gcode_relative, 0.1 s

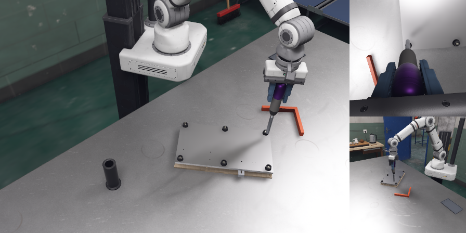R 509 -330 973, 1 -1 -100, -98 -21 0, 34. Base. Camera 449 -1152 1651, -22 67 -71, 95 31 0

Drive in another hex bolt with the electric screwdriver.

G91 G1 X0.0 Y0.0 Z0.0 A0.0 B0.0 C0.0 S0.4
